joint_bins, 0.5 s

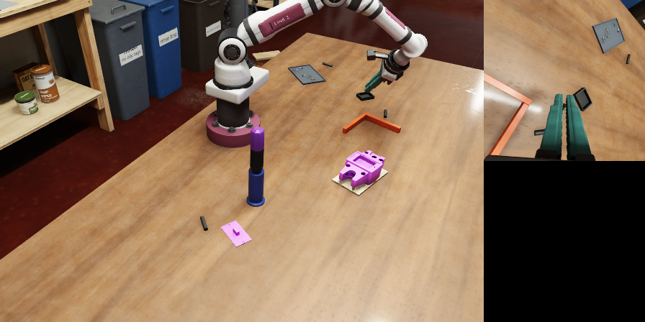R joints -30 54 73 8 88 -31, 313 334 860, -50 33 -81, -21 86 47, 5. Camera 630 -968 1528, -42 68 -61, 85 53 0

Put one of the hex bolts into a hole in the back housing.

173 134 128 135 154 137 0
